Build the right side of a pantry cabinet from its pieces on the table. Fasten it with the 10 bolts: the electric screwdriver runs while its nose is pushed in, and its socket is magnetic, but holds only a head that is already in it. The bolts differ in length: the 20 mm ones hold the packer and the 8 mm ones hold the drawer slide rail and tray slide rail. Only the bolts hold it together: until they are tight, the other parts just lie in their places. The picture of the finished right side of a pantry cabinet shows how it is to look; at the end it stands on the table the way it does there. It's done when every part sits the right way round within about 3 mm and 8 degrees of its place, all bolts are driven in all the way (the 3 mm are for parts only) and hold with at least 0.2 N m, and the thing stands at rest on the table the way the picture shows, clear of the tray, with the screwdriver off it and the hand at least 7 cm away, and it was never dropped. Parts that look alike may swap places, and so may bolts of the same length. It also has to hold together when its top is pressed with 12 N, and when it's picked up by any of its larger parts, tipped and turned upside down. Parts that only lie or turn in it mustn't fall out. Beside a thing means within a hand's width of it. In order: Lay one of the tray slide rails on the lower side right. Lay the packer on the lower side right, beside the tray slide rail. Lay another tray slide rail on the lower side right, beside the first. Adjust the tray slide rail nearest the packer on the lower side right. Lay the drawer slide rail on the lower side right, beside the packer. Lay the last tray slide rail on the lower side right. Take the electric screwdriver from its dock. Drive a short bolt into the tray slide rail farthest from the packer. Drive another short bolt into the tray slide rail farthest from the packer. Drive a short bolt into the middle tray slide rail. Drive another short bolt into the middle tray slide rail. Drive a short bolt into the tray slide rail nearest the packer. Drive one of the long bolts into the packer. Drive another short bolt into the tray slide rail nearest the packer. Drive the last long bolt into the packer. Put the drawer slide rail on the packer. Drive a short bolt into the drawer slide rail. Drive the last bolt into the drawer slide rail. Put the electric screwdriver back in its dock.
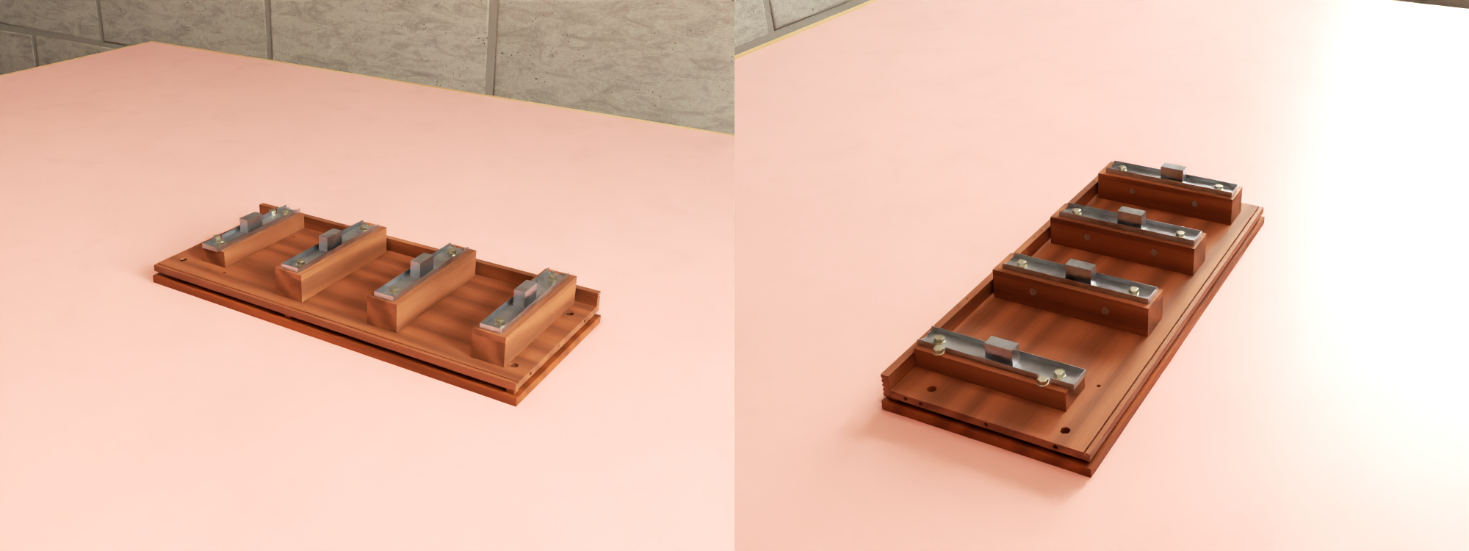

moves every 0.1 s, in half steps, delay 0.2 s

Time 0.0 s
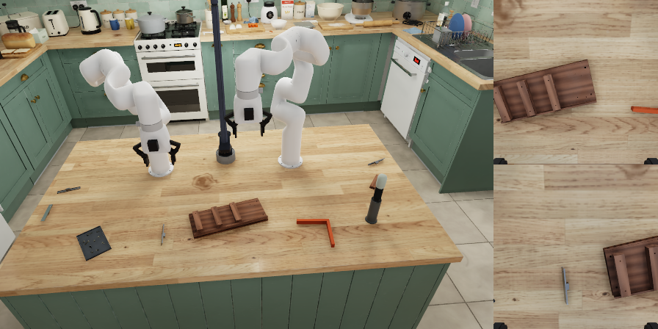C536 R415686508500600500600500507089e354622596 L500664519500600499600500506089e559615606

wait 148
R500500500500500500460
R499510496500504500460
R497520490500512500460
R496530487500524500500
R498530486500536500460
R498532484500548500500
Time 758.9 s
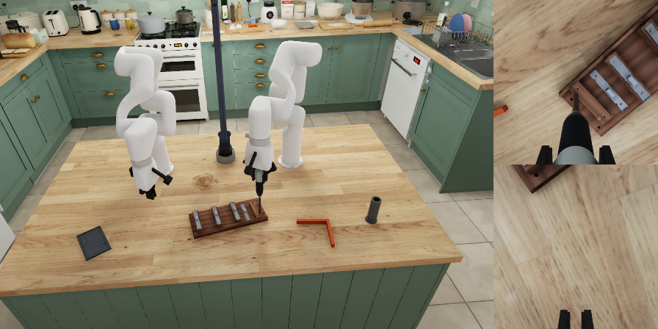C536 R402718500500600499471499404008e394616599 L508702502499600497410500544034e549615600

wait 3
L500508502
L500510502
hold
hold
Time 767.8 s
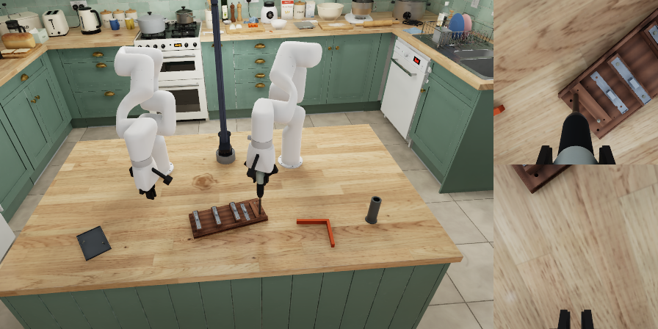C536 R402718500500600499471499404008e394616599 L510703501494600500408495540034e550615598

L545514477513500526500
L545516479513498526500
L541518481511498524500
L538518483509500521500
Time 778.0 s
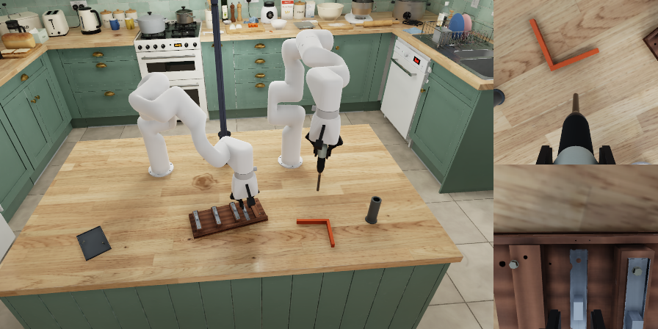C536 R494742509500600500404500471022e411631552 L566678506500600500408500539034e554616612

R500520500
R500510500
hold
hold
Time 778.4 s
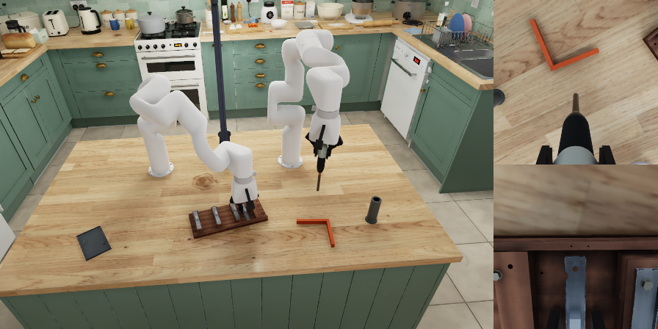C536 R493748509500600501404500471022e412633550 L566678506500600500408500539034e554616612

R500500500500500500478
hold
hold
hold
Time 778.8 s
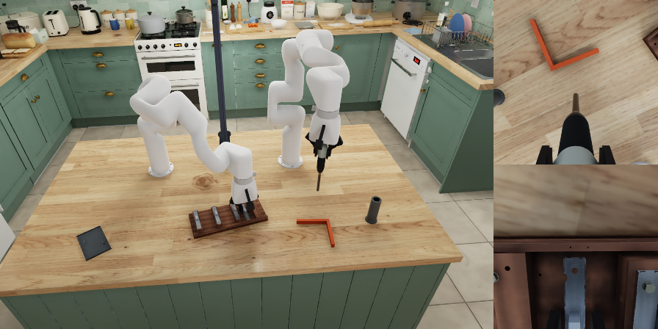C536 R493748509500600501404500471018e412633550 L566678506500600500408500539034e554616612

hold
hold
hold
hold
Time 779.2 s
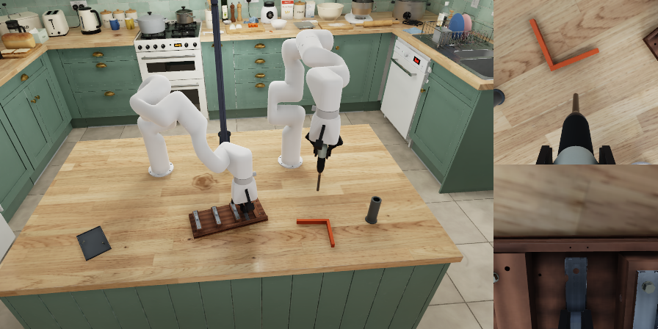C536 R493748509500600501404500471007e412633550 L566678506500600500408500539034e554616612

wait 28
R500492500
R500480500e490494503
R506470499
R516472500
R532480506
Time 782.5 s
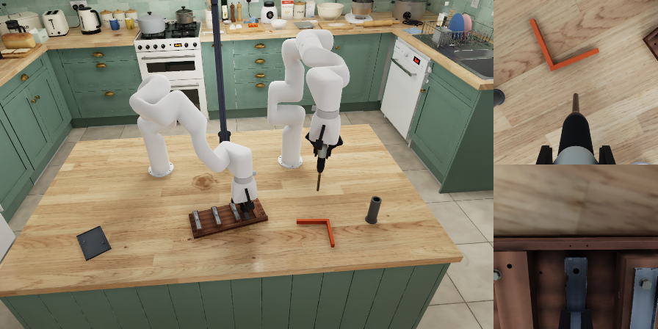C536 R493745509500600500404500471007e411632551 L566678506500600500408500539034e555616612

R545492510
R543500507500498500500
R534502502
R520500499
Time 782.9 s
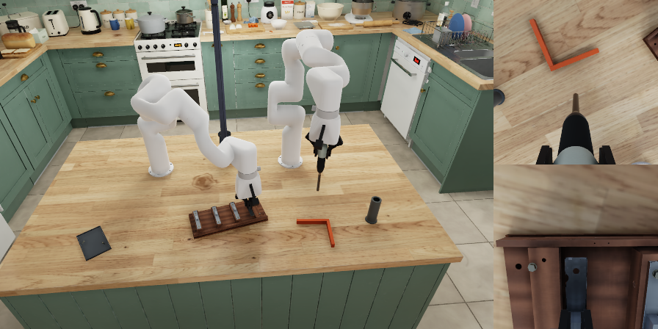C536 R499742510500600501404500471007e413633550 L566678506500600500408500539034e555616612

hold
hold
R500500500
hold
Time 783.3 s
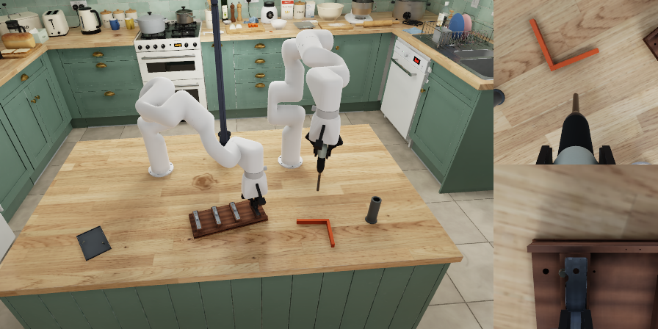C536 R504742510500600500404500470007e416635549 L566678506500600500408500539034e554616612

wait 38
R500504500
R500510500
R500512502
R500508502
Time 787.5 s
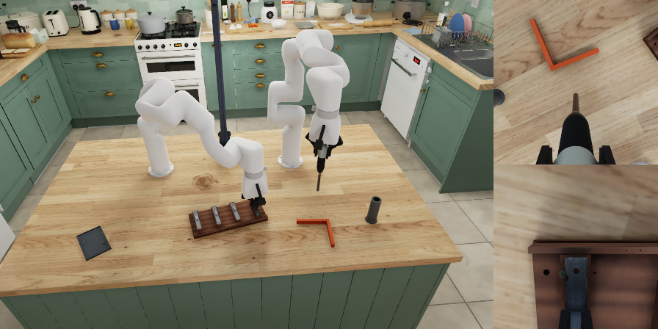C536 R504743510500600501404501470007e416636549 L566678506500600500408500539034e554616612

R502504502
hold
hold
hold
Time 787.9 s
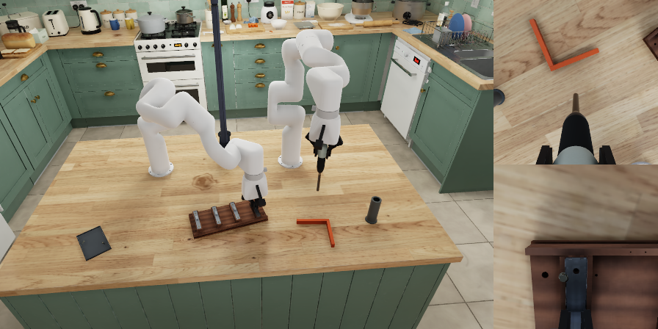C536 R504745510500600501404501470007e417636549 L566678506500600500408500539034e554616612

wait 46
R500500498
hold
hold
hold
hold
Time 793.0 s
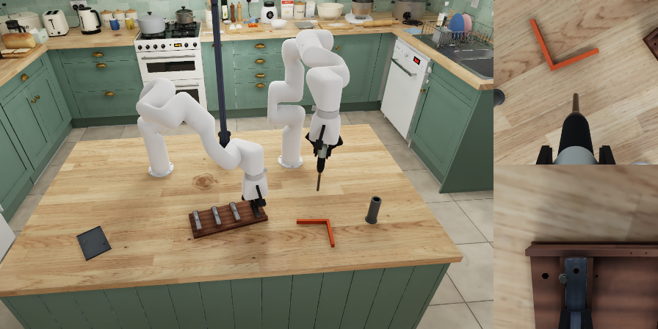C536 R504745510500600501404501470007e417636549 L566678506500600500408500539034e554616612

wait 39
R500500500500500500515
R500500500500500500513
hold
hold
hold
hold
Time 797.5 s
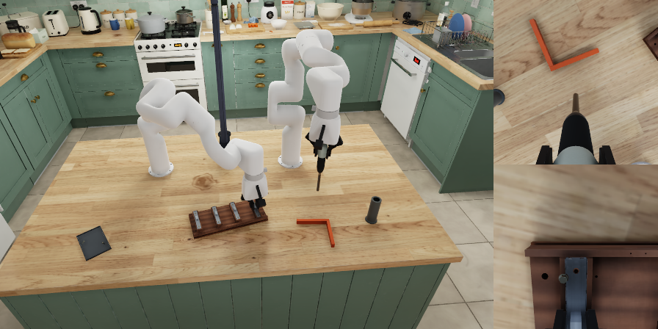C536 R504745510500600500404501470021e417636549 L566678506500600500408500539034e554616612

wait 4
R500496500
R500482500
R498464500500502500490
R484450496500506500500
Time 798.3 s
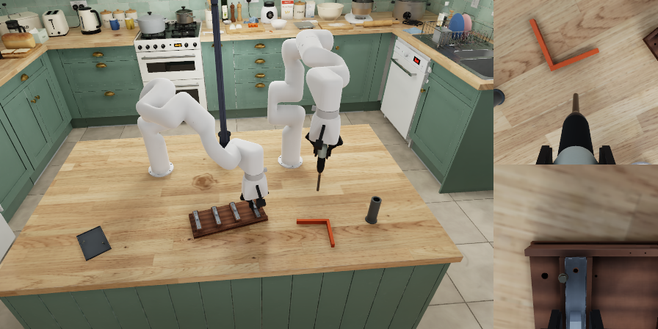C536 R504743510500600501404500470020e416636549 L566678506500600500408500539034e554616612

R463448491498510498500
R434458480499520496500
R410472477499530494500
R395488471499540492500
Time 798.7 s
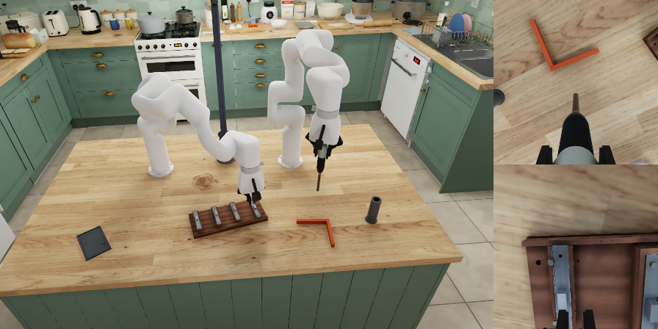C536 R497733508502600499403502478010e410629555 L566678506500600500408500539034e554616612

R391496472497546490500
R386500474500550488500
R383498471500550488500 L500498500
R385500469502550486500
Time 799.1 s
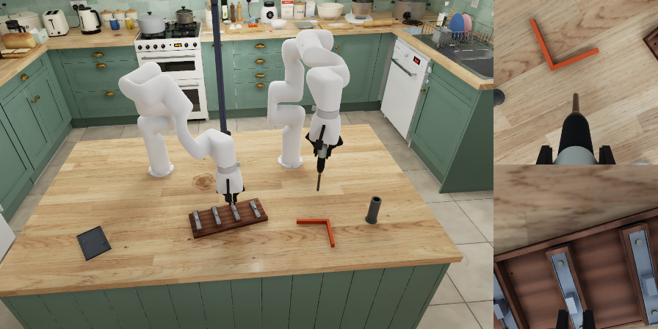C536 R475732503508600496401509508010e400621565 L566678506500600500408500539034e555616612

R393500472502550486500
R395500473502550486500
R395496473502550486500
R394498475504548486500
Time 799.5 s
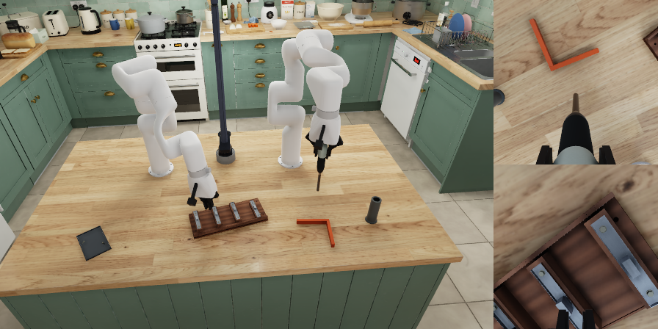C536 R452731497516598493412518543010e394617576 L566678506500600500408500539034e555616612

R393498472506548485500
R395498473506548485500
R393498472508548485500
R391502472508550485500
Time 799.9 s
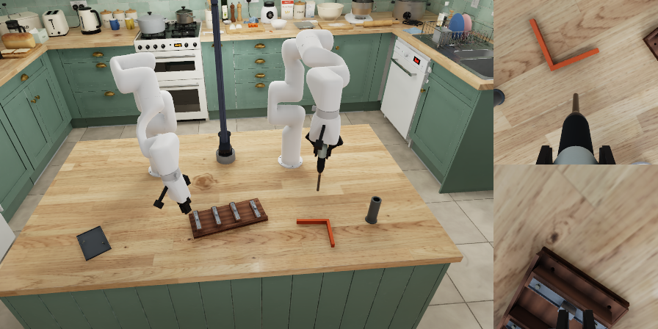C536 R430731491524597489434524571010e391616581 L566678506500600500408500539034e555616612

R397502471508548483500
R391502470510548483500
R387500470510548483500
R393498470510546483500
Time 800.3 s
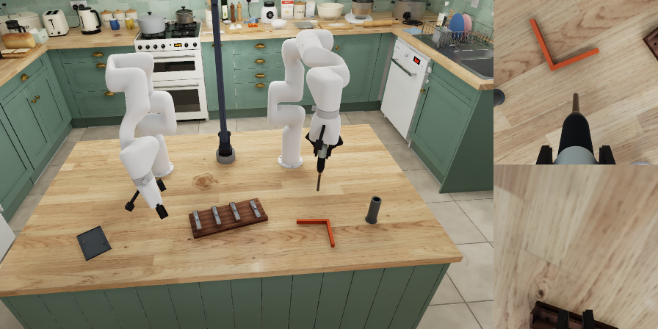C536 R407731485531594486466525591010e388616580 L566678506500600500408500539034e555616612

R391498470512546481500
R391498470513544479500
R389498470515544480500
R389502472515544480500
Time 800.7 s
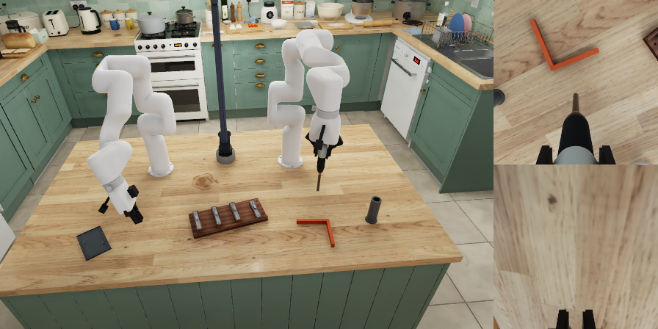C536 R388731480537591482496520598010e385616576 L566678506500600500408500539034e555616612

R393508472514544482500
R398526477514538484500
R416540479512530485500e450530447
R435558486509522489500
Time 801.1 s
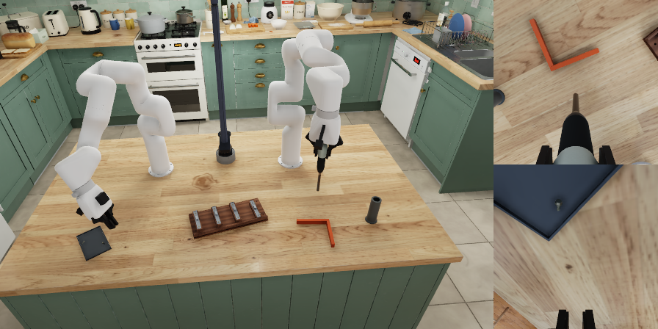C536 R363733474544587479531507595010e376620565 L566678506500600500408500539034e555616612

R463564491505514493500
R489558495502506496500
R494542499
R500520500
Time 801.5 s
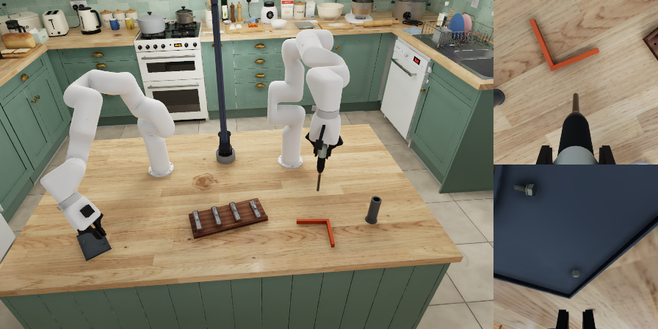C536 R353745472547586479542500591010e368627556 L566678506500600500408500539034e555616612

hold
hold
R502500500
hold
hold
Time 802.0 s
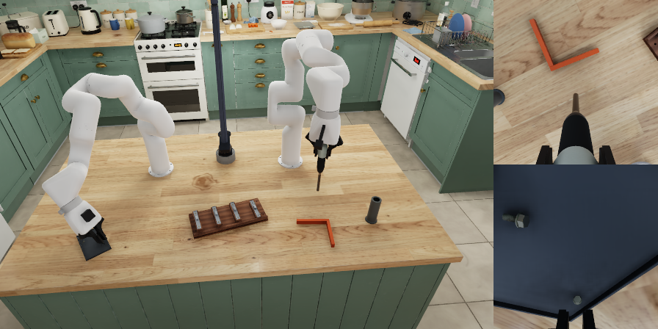C536 R353748472547586478542500591010e367628554 L566678506500600500408500539034e554616612

hold
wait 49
R500502500500502500500
R502506500500508500500
R504510502500508500500
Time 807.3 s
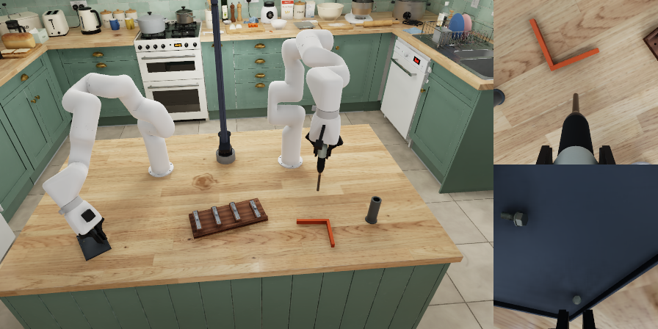C536 R354748471546586478542500591010e367628554 L566678506500600500408500539034e555616612

R504512500
R498510500500502500500
R500508500
R500504500
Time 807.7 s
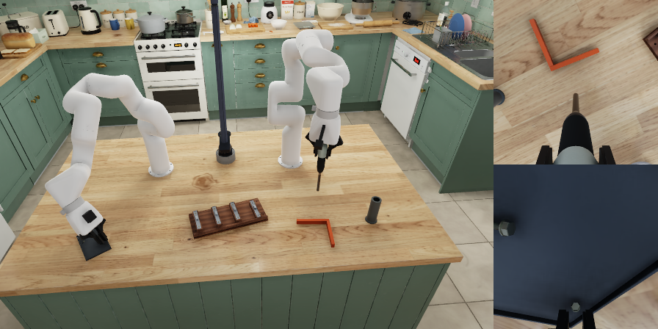C536 R354750472546586476546500589010e367628554 L566678506500600500408500539034e554616612

hold
R500502500
hold
hold
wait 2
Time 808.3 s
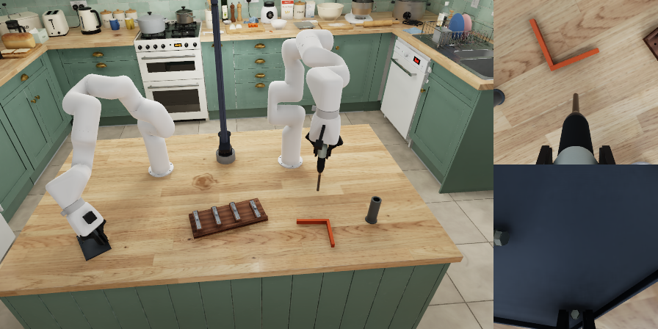C536 R354751472546586476546500589010e367628553 L566678506500600500408500539034e555616612

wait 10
R500500500500500500495
R500500500500500500495
R500500500500500500495
hold
hold
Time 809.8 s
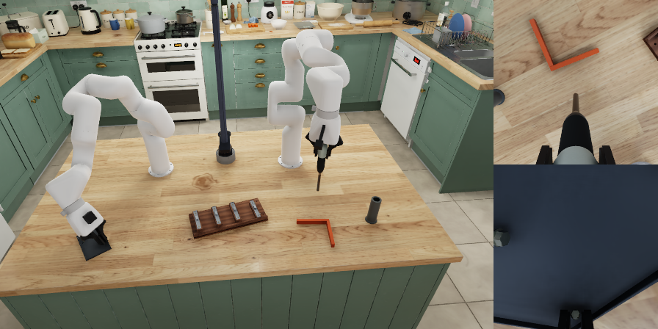C536 R354751472546586476546500589007e367628553 L566678506500600500408500539034e554616612

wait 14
R500496500
R500488498
R495480495
R485482490
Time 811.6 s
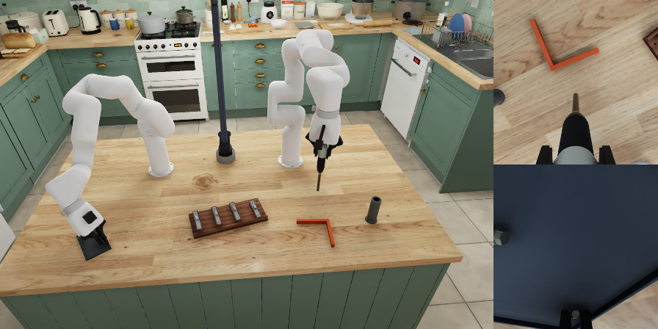C536 R354750472546586476546500589006e367628554 L566678506500600500408500539034e554616612

R477492489
R481506492
R490518497
R496518498
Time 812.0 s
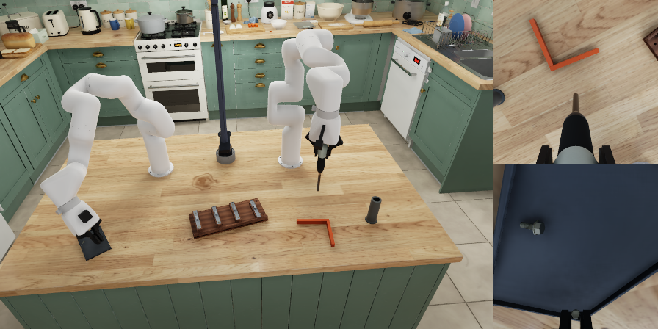C536 R350748470545586476546500589006e366628553 L566678506500600500408500539034e555616612

R498512498
hold
R500504500500500500507
hold
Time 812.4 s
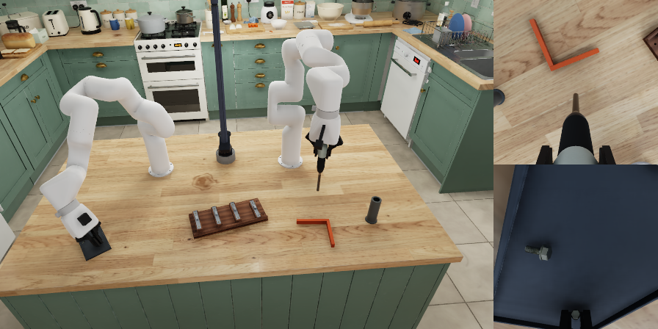C536 R350751469546586476546500589006e365630552 L566678506500600500408500539034e555616612

hold
hold
hold
R502500502
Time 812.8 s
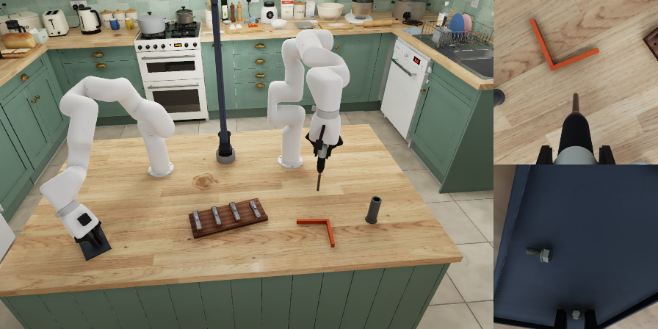C536 R350751469546586476546500589013e365630552 L566678506500600500408500539034e554616612

hold
hold
R500498500500500500495
R500490500
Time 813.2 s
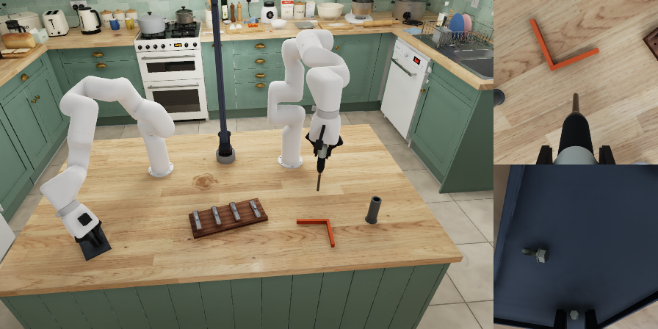C536 R350751470546586476546500589013e365630552 L566678506500600500408500539034e554616612

R500484498502500502497
R502484496503500508500
R506494497508500515500
R506498499513498524500
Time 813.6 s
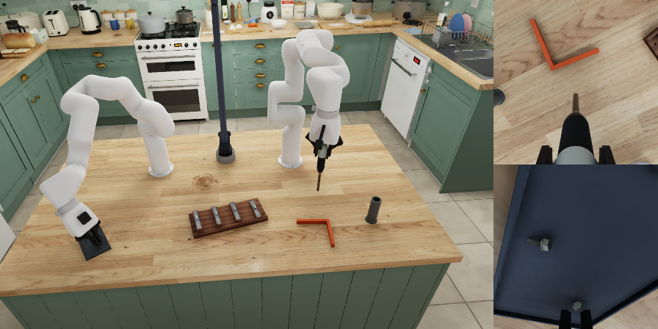C536 R350748469544587477547500588010e367629553 L566678506500600500408500539034e555616612

R504500497516500532500
R507502495518500536500
R509504495520500537500
R504504497518500534500
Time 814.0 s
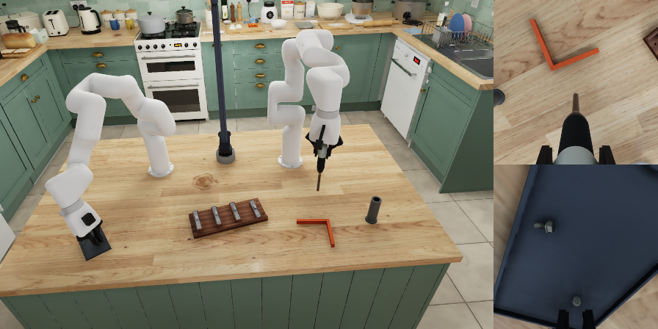C536 R351749469525596487546500589010e373627552 L566678506500600500408500539034e554616612

R505502495516500532500
R506504497511500524500
R507502495506500515500
R500502498503500508500
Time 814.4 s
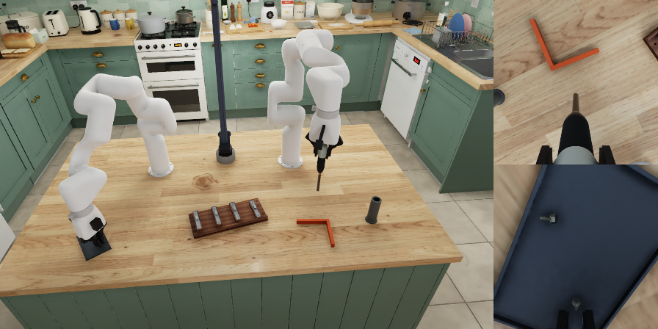C536 R352749468506600497546500589010e379627551 L566678506500600500408500539034e554616612

hold
hold
hold
hold
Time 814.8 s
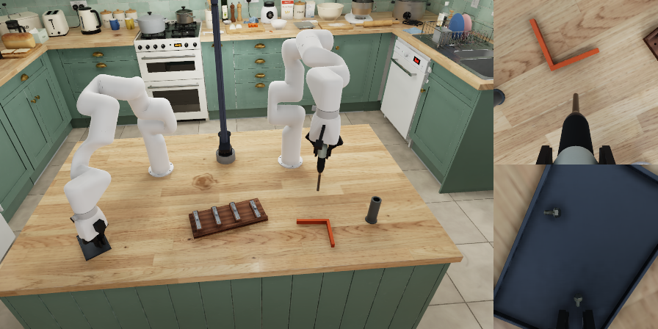C536 R353749468501600499546501589010e381628550 L566678506500600500408500539034e555616612

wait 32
R502504500500504500500
R502508502502508500500
R502512502502508500500
R500512500
R500508500
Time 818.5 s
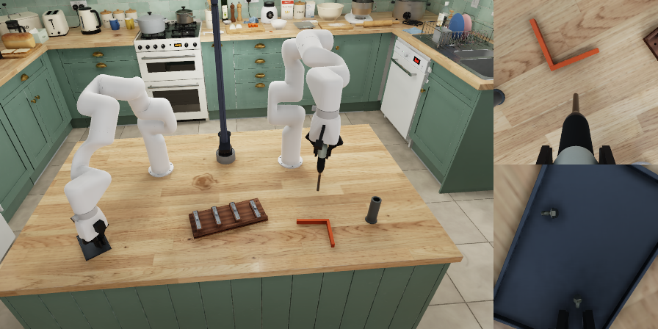C536 R353751468501600500549500587010e382628549 L566678506500600500408500539034e554616612

R502508502
hold
R500504500
hold
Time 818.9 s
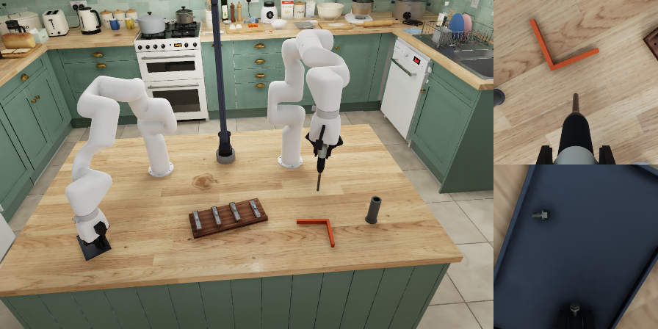C536 R353752468501600499550500587010e382629548 L566678506500600500408500539034e554616612

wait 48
R500502500500500498495
R500502500500500498495
R500502500500500500495
R502502500500500500494
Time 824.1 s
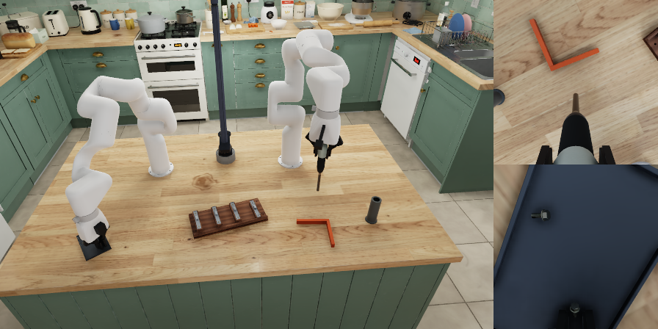C536 R353752468502600499550500587007e381629548 L566678506500600500408500539034e554616612

R502496500
R500502500
hold
hold
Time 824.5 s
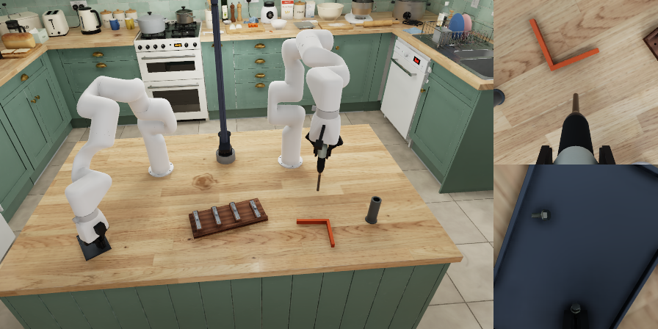C536 R353752468502600500550500587002e381629548 L566678506500600500408500539034e554616612

hold
hold
hold
hold
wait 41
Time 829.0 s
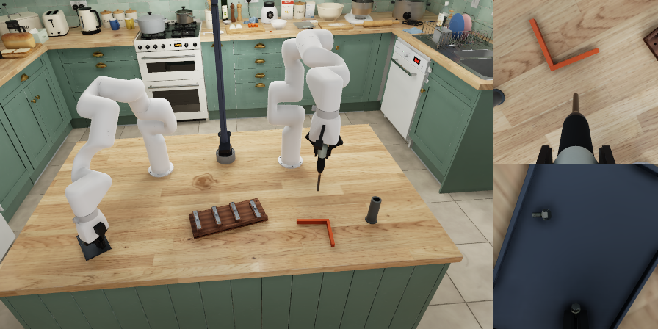C536 R353752468502600499550500587002e381629548 L566678506500600500408500539034e554616612

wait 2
R500494502 L492498499
R500478502 L474498497
R500464500498498500500 L448498496
R500458496498492498500 L420496494500502502500
R502462502501482494500 L402496492500504504500
R504460502499468490500 L390494492500506504500
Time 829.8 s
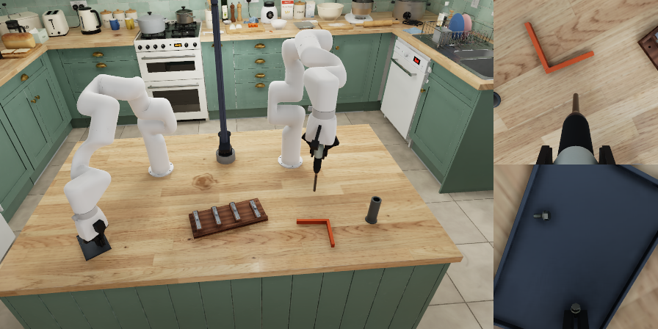C536 R353748468502600499550500587002e382627550 L561678505500600500408500539034e554616612

R503460504498456488500 L388494492500504504500
R507464511498446484500 L386492490497504506500
R508468513496442481500 L387494488497504506500
R512470516492440481500 L389496488497504506500
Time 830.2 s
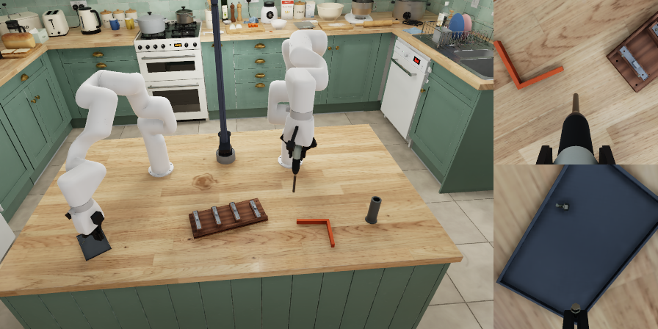C536 R354741469508600499531499595002e380625555 L540677504498600500409498542034e553615611

R513474522490438481500 L387494488500504504500
R515476526489438478500 L388494490500504504500
R517484528487438478500 L388494490499504506500
R518488531485440478500 L389494488497504506500
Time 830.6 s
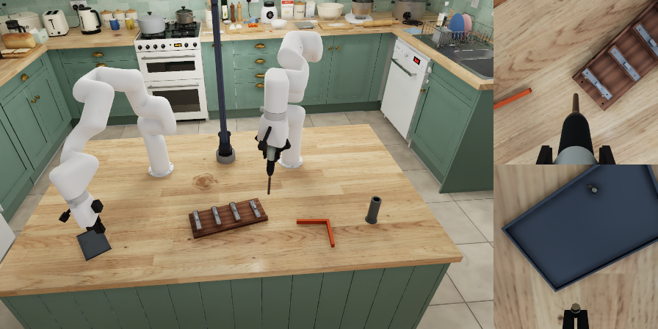C536 R357734473522598500482504598002e377622560 L513676501494600499411495545034e550615603

R516490532482440480500 L386496490498506504500
R516496534478440479500 L384494492498506504500
R516498530476440479500 L390494492497504506500
R518500532476442479500 L392498493499504506500
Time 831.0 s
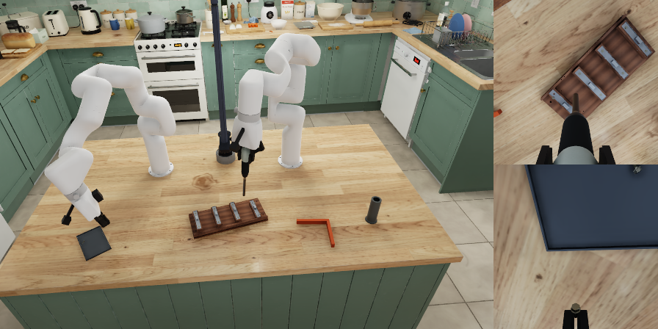C536 R360731479535594501445520581002e376621564 L490675499491600498413493548034e546615594

R521496529474444479500 L392496495500504504500
R523498529472444478500 L388492492498504504500
R525502529470444478500 L388492492497504506500
R527500526467446478500 L388492492497504506500
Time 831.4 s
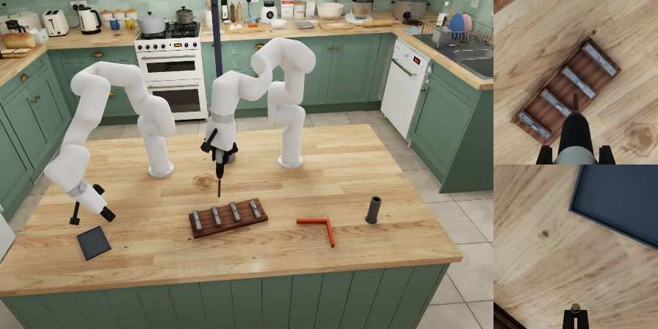C536 R364731484546589502424539552002e375620566 L470675498488599498414491550034e541617586

R531500524467446478500 L386492494499504506500
R530498520465450477500 L386492492498504504500
R534498516463450477500 L386494490497504506500
R534498514462452479500 L386500490497506506500
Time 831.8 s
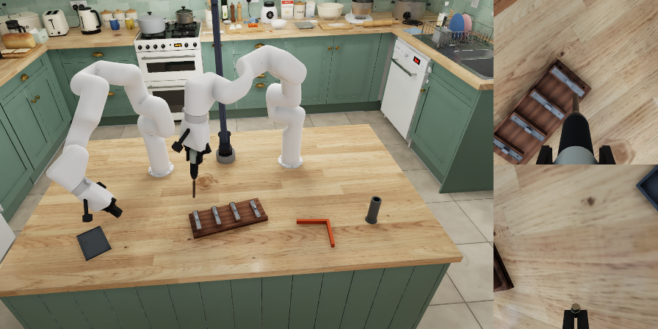C536 R370731491559580503420559504002e374620567 L444673496485599497416488553034e528626571

R537498509460452479500 L399508489
R538500505456454478500 L418526494500502504500
R540500503455456476500 L442536497
R538498501455458476500 L470536494
